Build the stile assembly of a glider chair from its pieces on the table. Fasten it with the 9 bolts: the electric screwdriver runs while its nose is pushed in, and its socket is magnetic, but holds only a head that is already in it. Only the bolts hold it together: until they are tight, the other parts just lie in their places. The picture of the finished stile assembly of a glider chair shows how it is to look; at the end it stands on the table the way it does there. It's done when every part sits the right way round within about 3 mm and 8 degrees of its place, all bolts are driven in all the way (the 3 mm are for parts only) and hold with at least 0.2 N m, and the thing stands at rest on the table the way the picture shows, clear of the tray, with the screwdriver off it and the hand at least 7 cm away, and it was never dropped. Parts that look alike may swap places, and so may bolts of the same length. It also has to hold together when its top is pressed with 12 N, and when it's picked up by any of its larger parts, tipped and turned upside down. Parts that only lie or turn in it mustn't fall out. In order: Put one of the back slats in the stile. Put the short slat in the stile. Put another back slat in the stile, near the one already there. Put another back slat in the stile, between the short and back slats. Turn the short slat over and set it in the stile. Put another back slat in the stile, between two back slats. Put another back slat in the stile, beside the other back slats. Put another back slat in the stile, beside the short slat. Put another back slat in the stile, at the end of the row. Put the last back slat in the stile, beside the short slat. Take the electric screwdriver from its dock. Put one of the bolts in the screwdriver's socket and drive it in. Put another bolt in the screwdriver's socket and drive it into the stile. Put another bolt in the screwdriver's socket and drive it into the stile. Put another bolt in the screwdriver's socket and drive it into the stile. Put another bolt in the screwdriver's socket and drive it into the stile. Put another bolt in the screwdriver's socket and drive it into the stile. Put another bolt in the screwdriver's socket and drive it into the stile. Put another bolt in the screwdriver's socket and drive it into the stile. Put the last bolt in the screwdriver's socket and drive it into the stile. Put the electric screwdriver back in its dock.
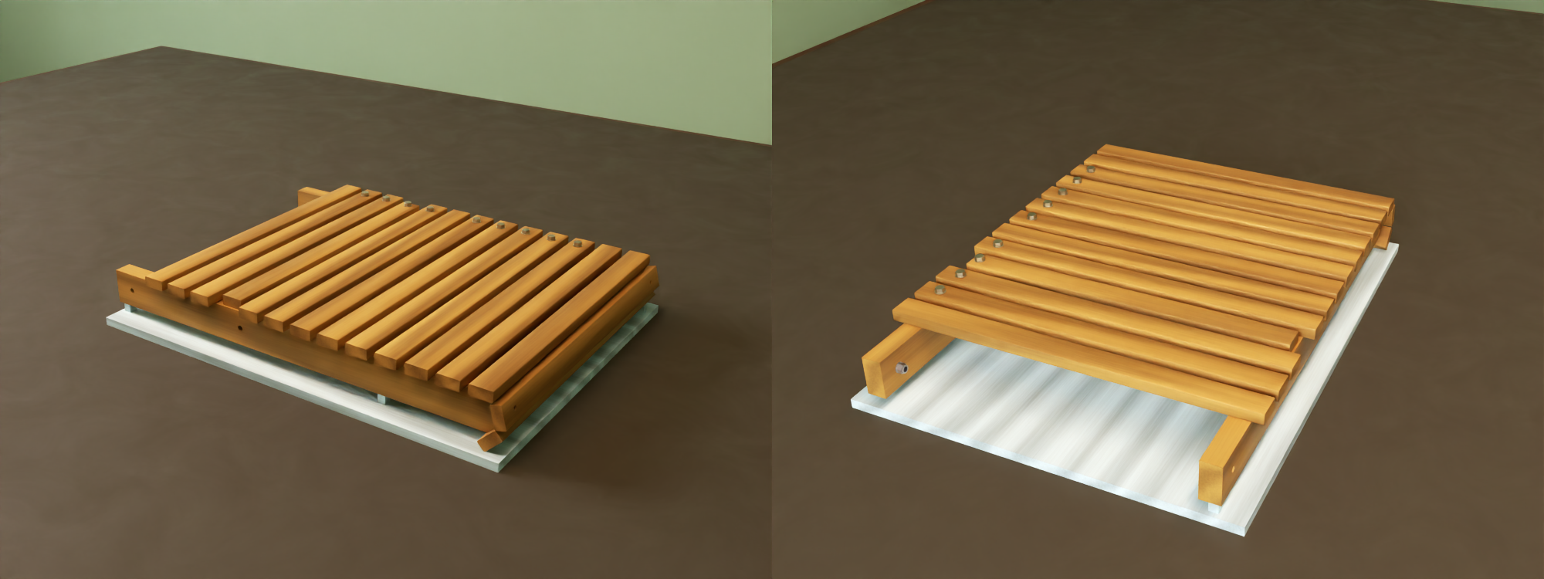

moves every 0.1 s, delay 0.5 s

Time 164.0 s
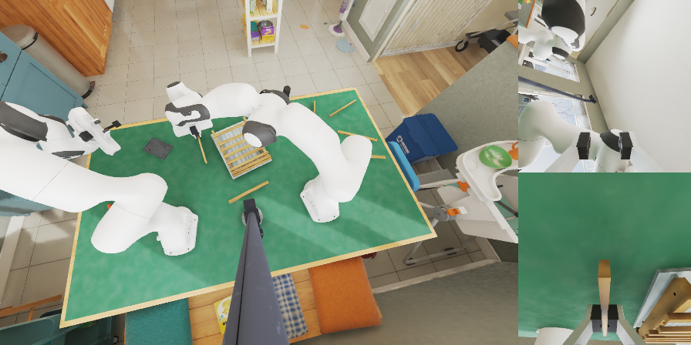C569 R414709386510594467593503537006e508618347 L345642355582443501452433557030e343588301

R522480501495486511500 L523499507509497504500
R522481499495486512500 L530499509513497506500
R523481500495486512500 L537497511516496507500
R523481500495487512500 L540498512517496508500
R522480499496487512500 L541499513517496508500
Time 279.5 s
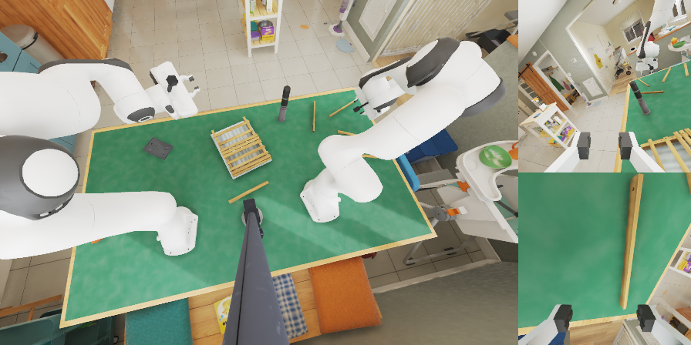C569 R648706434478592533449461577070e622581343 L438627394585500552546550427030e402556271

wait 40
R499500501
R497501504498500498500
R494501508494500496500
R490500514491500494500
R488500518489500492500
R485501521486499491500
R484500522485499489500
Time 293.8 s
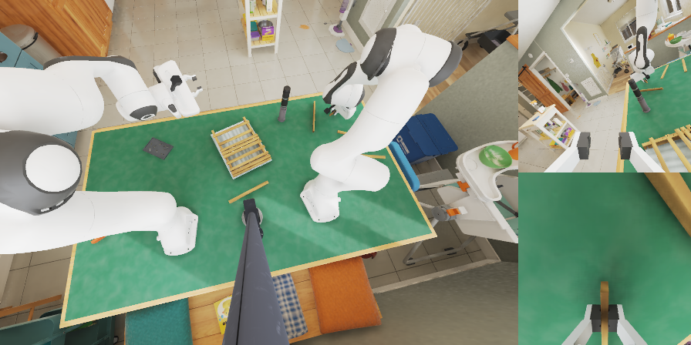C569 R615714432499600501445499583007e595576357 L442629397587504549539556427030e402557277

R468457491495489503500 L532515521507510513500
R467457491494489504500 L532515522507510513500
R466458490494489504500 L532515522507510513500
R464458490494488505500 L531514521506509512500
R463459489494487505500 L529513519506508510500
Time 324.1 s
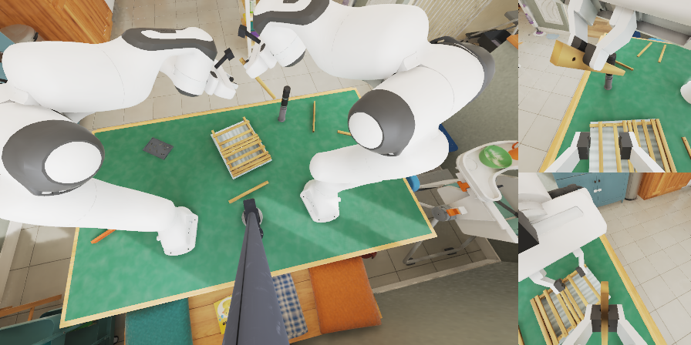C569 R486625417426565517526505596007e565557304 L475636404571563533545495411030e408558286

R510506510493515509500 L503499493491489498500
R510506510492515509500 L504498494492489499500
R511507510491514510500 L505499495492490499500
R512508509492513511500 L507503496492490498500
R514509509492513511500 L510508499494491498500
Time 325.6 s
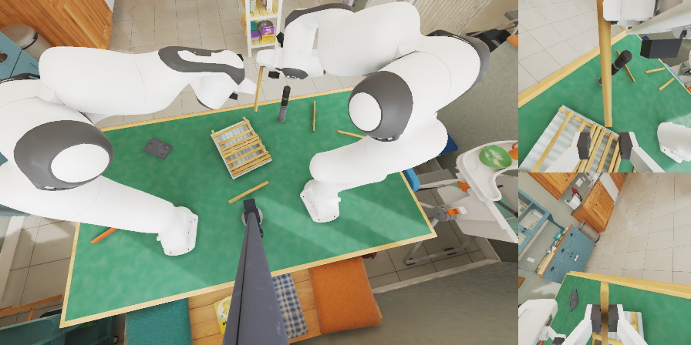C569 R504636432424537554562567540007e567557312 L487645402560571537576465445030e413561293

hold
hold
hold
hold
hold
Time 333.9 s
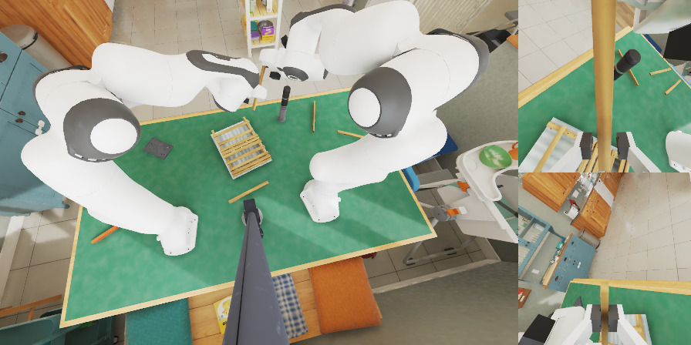C569 R506637433425536556561571535007e567557313 L497656408560571536575465444025e418567307

hold
hold
hold
hold
hold
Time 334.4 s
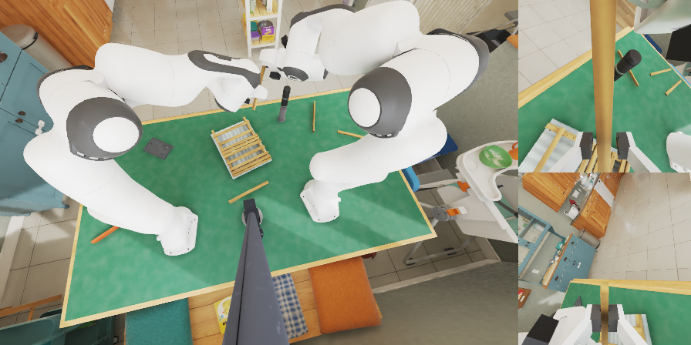C569 R506637433425536556561571535007e567557313 L498656408560571536575465444015e418567307

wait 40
R500500500500500500516
hold
hold
hold
R502499498
R507497495
R513494491
R519493488499500500500e497500474
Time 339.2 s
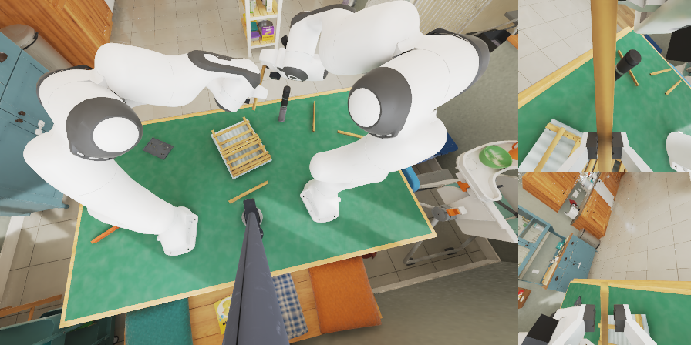C569 R506637433425536556561571535023e567557313 L498656408560571536575465444014e418567307

R526494487497500499540
R533501490495500497540
R539509494492499495540 L499502499500501501500
R545515497489499493537 L497505495500502503500
R548519498488499493500 L494509488500503506500
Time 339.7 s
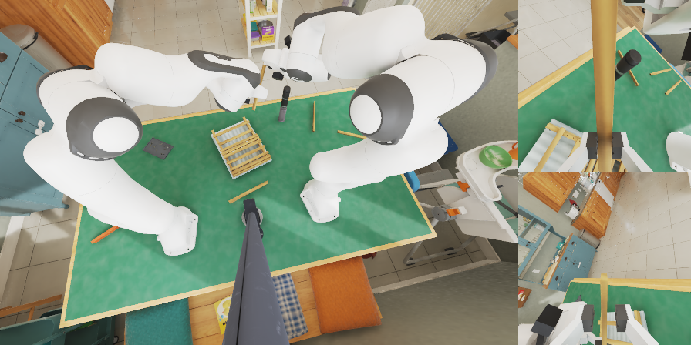C569 R511635430425536556561571535023e567557306 L498656408560571536575465444014e418567307

R548522497488499492500 L490514481499504509500
R547525497488499492500 L486520475498506512500
R546527497489499492500 L483523470498508514500
R545529498489500492500 L483526466498509515500
R544530498489500493500 L482527466497509515500
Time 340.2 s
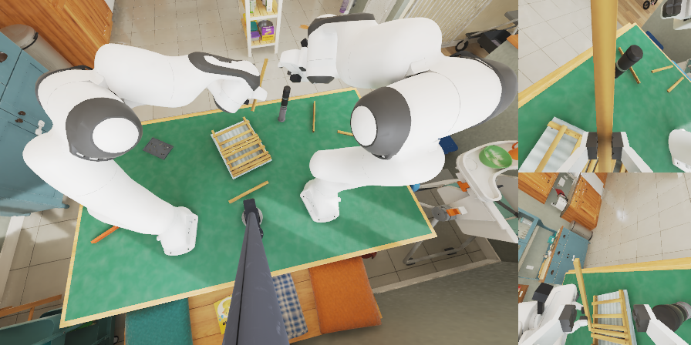C569 R532640427429551549567570525070e568557300 L496658406558574535575468442014e418567306

R543532498489500493500 L482527466496509516500
R542534498490500492500 L482526466496510515500
R540535499490500492500 L482526466496511515500
R540536499490501493500 L481526467495511514500
R540537499491501493500 L481526466495510514500
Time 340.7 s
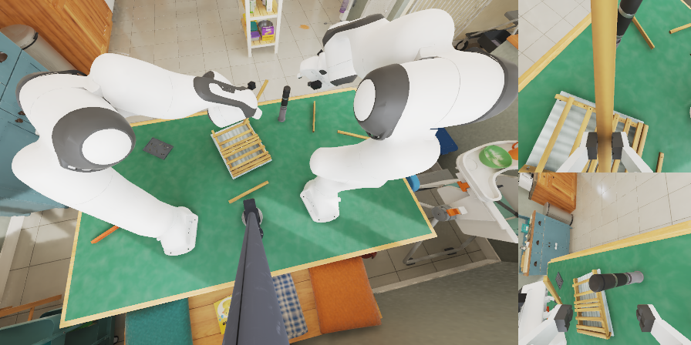C569 R557654425437569535576564511070e571557309 L488671390542587525572485432014e418564299

R539538498491501492500 L481525466494510514500
R537538498491501493500 L482525467494510513500
R537538498492501493500 L484522471494510511500
R536538499493501493500 L488521476494508509500
R533538498493500493500 L491521483496505507500
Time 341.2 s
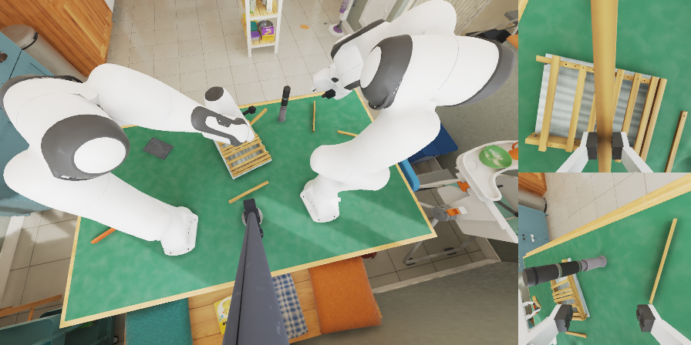C569 R579673424447582521584555500070e579558324 L477685372520597512560498420014e417562295

R528535498494500494500 L494523489498503504500
R519532499496501496500 L498523495499502502500
R509527500498501497500 L500522499
R503520500 L500517501
R500512500 L500512500
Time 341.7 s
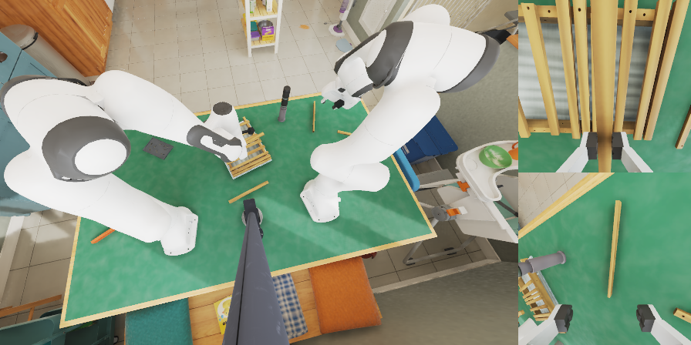C569 R598694423457590509590543492070e588565341 L470697358502600501547500412014e418563297

R500505500500500500500
hold
hold
hold
hold
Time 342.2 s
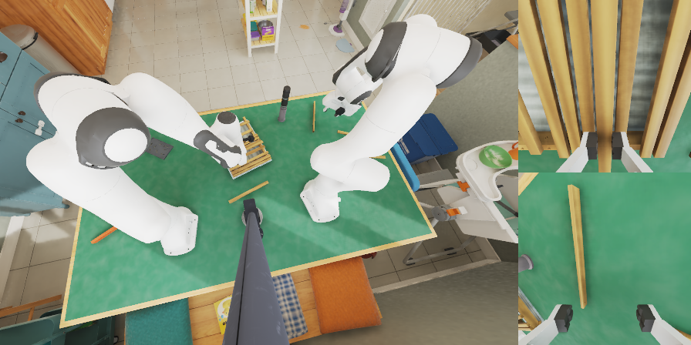C569 R604706422462592505592539490070e593570350 L469707357500600500546500411014e423567304

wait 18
L500502500
L500505500500500499500
L500507500
L500506500
hold
L501501500
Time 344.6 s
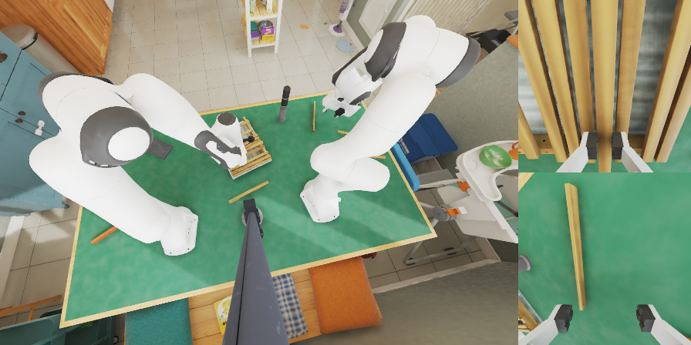C569 R604707422461592505592539490070e593571350 L469707357500600500546500411014e423567304

hold
L500500500
hold
hold
hold
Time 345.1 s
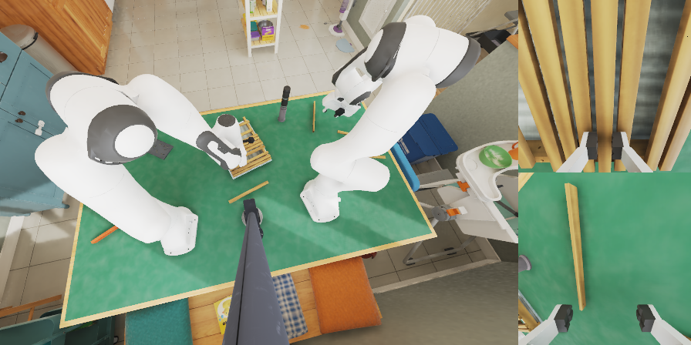C569 R604707422461592505592539490070e593571350 L469710357501600500546500411014e424568306

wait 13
L500500500500500500514
L500500500500500500505
hold
hold
hold
L500497500
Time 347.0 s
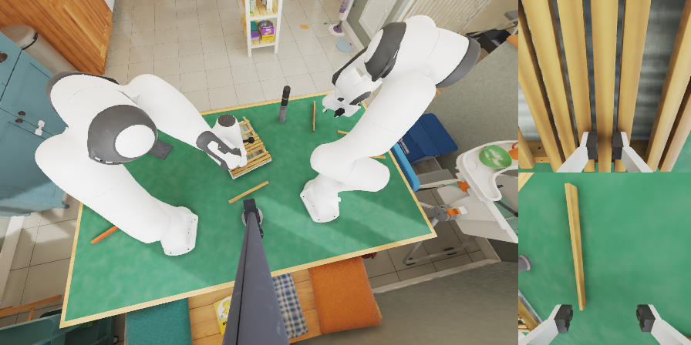C569 R604707422461592505592539490070e593571350 L469710357501600500546500411014e424568306

L499493500500500500515
L499487499
L498483498
L497478498
L496476499
L497480499
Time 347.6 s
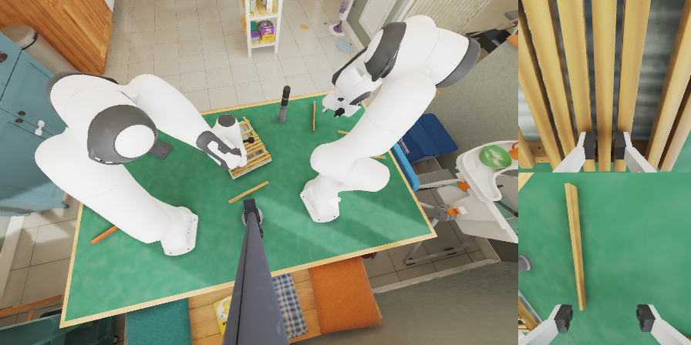C569 R604707422461592505592539490070e593571350 L469709357501600500546500411019e423568305

L498487499
L499493499
hold
hold
hold
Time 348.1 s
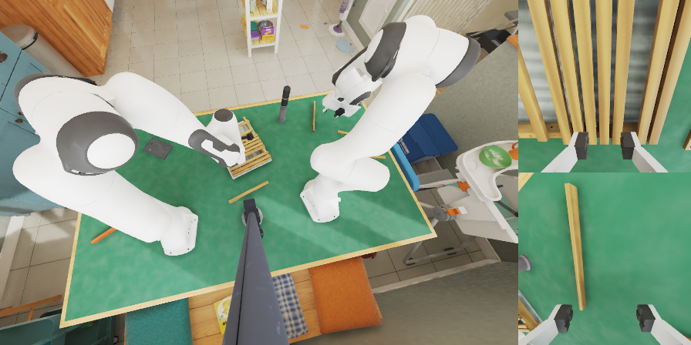C569 R604707422461592505592539490070e593571350 L468699356501600500546500411034e418562296

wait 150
R499500500500500500460
R495501498500500497460
R490502495499501494460
R482503491499501490461
R476504488498501486500
R470504486498501484500
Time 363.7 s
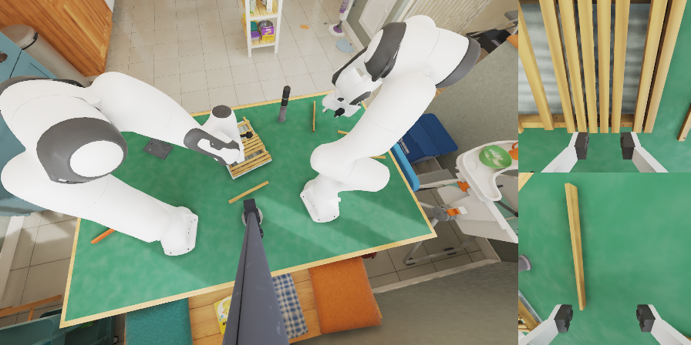C569 R604707422461592505592539490070e593571350 L468696356501600500546500411034e417562294

R470505485498501483500 L499500500
R472507486498501484500
R476510489498500487500 L500500500
R485517492499500492500
R492521495500500496500
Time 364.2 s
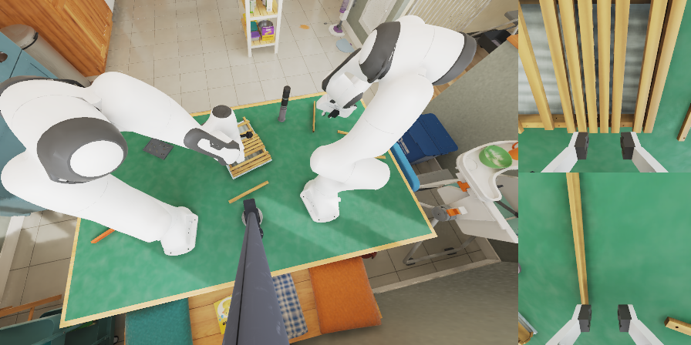C569 R595708418477597503596523487021e584568348 L468696356501600500546500411034e417562295

R497519498
R499514500
R500510500
R500508500
R500504500
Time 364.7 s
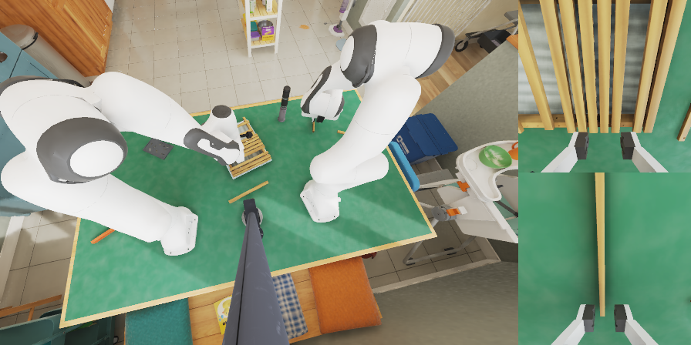C569 R584714412500600500599500485021e575570352 L467696356501600500546500411034e417562294

hold
R500500500
R500500500500500500479
hold
hold
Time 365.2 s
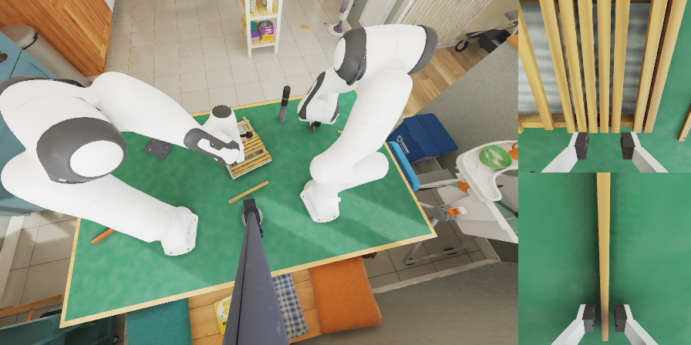C569 R583720412500600501599500485021e575573357 L467696356501600500546500411034e417562295

hold
hold
hold
hold
hold
hold
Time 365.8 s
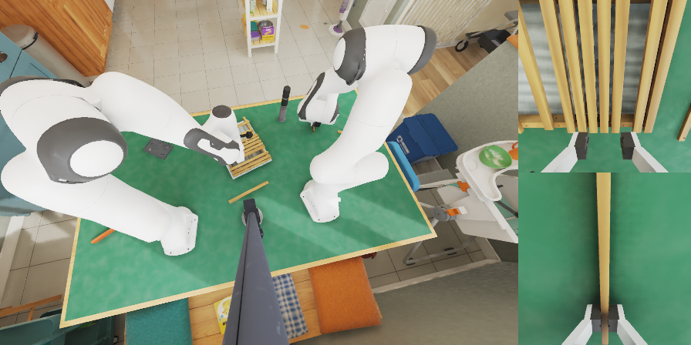C569 R583720412500600501599500485006e575573357 L467696356501600500546500411034e417562295

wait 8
L500500500500500500496
R500495500 L500497502499499499500
R500488500 L502492506498498497500
R500480500500499500500 L503483511497496494500
R500475501500498500500 L505476516495495491500
R500472503500496501500 L506469521493494489500
R500471504500492501500 L507464524492492488500
R500470505501487501500 L508461526491492487500
R500469505502484502500 L508461526490492487500
R500468506502482503500 L508461526489492487500
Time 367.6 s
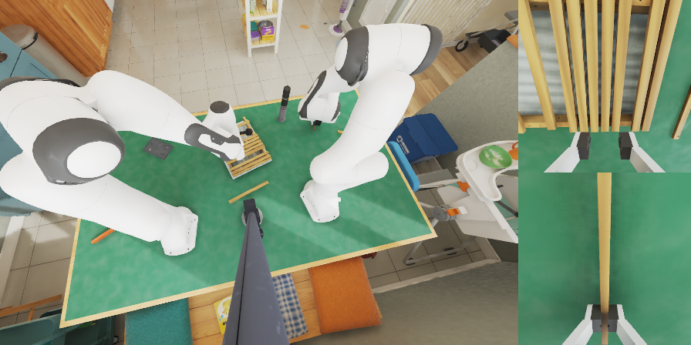C569 R583714412500600501599500486006e575568350 L468691359507600497549494413030e415561292

R499468507502482503500 L508461527489492488500
R498468507502482502500 L508461527489492488500
R497469506502481502500 L508461527489493488500
R497470506502481502500 L507461527488493488500
R495472506503482502500 L506461526487493488500
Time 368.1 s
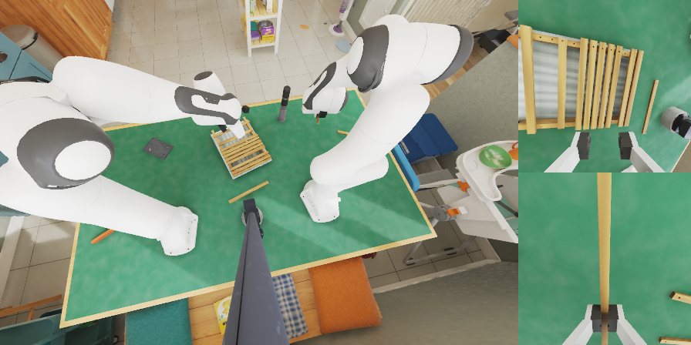C569 R583699414497600503600502508006e577561336 L473672372531594484556468424030e411560292

R494472506503482502500 L507461526487493488500
R493473506503482501500 L508461527487494488500
R492474506503481501500 L507461528486495488500
R490475505504481501500 L507462528486495489500
R489475504504482502500 L507462527486495489500e503514525
